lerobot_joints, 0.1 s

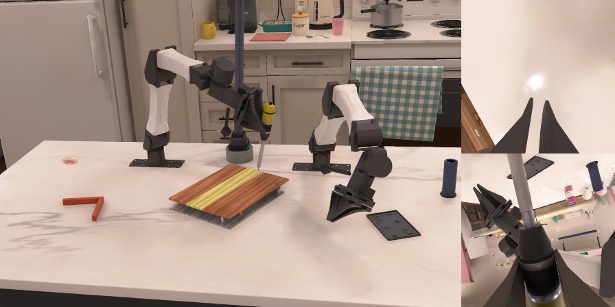R joints 51 16 81 19 67 -7, 351 150 1009, 23 89 -40, -96 27 5, 32. L joints -18 44 62 55 59 26, 555 355 833, 43 -40 -81, -49 65 -58, 11. Camera 2036 417 1634, -90 -20 -38, -19 98 -6
{"right_j1.pos": 50.6, "right_j2.pos": 15.6, "right_j3.pos": 81.1, "right_j4.pos": 19.1, "right_j5.pos": 67.1, "right_j6.pos": -7.4, "right_grip.pos": 42, "left_j1.pos": -18.4, "left_j2.pos": 44.1, "left_j3.pos": 61.9, "left_j4.pos": 54.8, "left_j5.pos": 59.2, "left_j6.pos": 25.9, "left_grip.pos": 15}

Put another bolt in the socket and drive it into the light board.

{"right_j1.pos": 52.4, "right_j2.pos": 13.9, "right_j3.pos": 83.9, "right_j4.pos": 18.5, "right_j5.pos": 70.2, "right_j6.pos": -6.4, "right_grip.pos": 36, "left_j1.pos": -19.7, "left_j2.pos": 45.7, "left_j3.pos": 59.5, "left_j4.pos": 57.5, "left_j5.pos": 62.8, "left_j6.pos": 30.7, "left_grip.pos": 16}
